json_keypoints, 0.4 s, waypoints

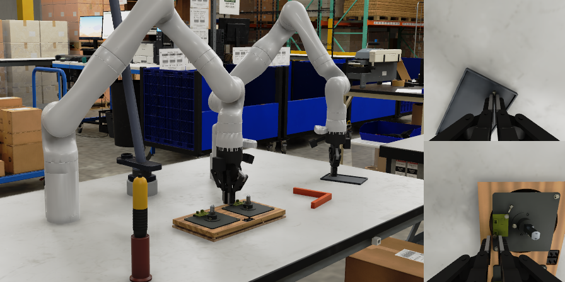R 357 35 818, 0 0 -100, 100 -1 0, 11. L 313 650 788, 0 0 -100, -68 73 0, 2. Camera 1469 -1156 1275, -69 70 -18, 71 71 1
{"right": {"points": [357.2, 35.4, 937.7, 341.5, 35.5, 817.8, 372.5, 35.2, 817.7]}, "left": {"points": [313.3, 650.1, 908.0, 305.8, 657.9, 788.0, 320.9, 641.8, 788.1]}}

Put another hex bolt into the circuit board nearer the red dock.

{"right": {"points": [360.1, 38.2, 972.2, 344.3, 38.6, 852.3, 375.3, 38.4, 852.2]}, "left": {"points": [315.8, 636.0, 937.9, 309.2, 643.2, 817.9, 322.9, 628.6, 817.9]}}
